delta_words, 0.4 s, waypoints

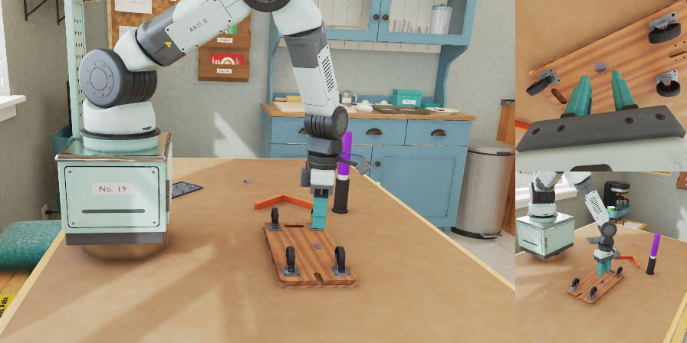R 153 371 984, 1 100 0, -12 0 -99, 34. Camera 453, 1 26 97, 100 -4 0

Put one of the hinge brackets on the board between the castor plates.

R right 1 down 56 away 2 cw 1 open 1
